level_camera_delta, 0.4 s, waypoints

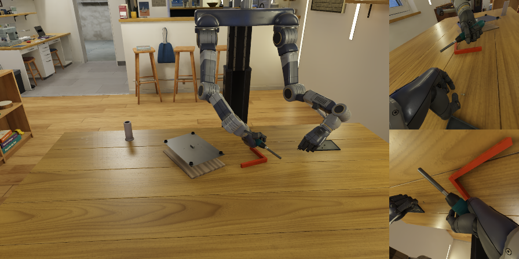R 318 592 1122, 80 3 60, -4 100 1, 0, tips 35 63 103, 20 37 69, 5 36 69, -9 31 66, -21 29 65. L 504 658 1108, -27 92 30, 75 1 66, 2, tips 18 -34 106, 18 -59 108, 6 -43 74, -10 -40 66, -22 -39 59. Base. Camera 677, -1 44 90, 100 2 0

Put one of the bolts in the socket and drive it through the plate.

R500500500500500500500t499502499i501508490m500507487r499511483l499511482 L502503496500556499499t500500500m500500500r500500500l500499500 B500500500
